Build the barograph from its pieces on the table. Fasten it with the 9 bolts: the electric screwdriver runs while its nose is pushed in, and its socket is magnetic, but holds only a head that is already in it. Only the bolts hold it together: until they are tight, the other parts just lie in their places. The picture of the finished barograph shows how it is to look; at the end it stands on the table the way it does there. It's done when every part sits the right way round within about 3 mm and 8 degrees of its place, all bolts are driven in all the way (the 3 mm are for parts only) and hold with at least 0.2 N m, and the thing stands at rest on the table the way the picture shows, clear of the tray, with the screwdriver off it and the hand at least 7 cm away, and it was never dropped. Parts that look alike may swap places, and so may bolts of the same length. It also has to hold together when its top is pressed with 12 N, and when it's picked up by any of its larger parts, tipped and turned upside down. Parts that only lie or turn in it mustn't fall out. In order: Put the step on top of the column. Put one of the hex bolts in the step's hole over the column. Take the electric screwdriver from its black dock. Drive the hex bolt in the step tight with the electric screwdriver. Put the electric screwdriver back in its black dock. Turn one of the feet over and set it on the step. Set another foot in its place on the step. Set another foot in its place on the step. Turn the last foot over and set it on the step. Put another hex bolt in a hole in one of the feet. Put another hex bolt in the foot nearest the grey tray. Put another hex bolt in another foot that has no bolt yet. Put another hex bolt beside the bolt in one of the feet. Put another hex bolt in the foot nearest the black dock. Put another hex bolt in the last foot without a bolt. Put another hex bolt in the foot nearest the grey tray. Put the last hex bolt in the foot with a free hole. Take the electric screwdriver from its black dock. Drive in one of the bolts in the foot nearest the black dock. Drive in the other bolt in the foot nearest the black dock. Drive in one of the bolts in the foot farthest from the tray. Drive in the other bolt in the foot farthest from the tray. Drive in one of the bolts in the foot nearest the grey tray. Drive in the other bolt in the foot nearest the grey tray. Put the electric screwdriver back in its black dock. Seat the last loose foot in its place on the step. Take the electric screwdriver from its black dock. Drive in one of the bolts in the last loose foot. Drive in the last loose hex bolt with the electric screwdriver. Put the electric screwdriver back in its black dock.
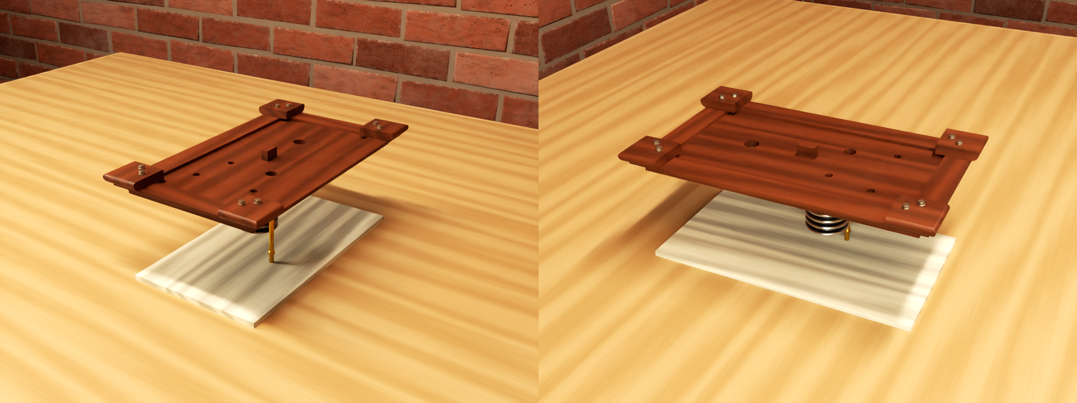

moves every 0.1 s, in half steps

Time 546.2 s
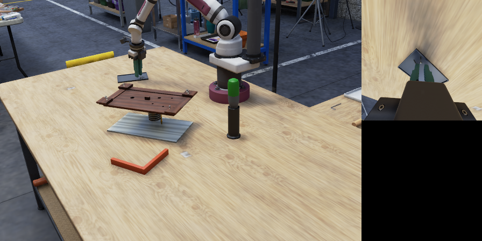C527 R436667695492597525435514425012

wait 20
R502502499
R504506503
R506508504
R506510504
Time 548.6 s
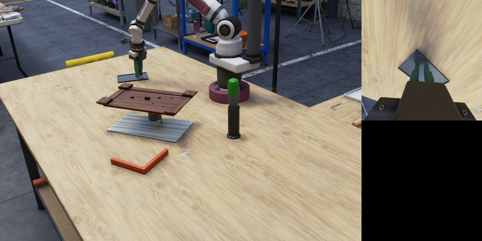C527 R437669696492597525435514425012

R504510503
R501510502
R499510503
hold
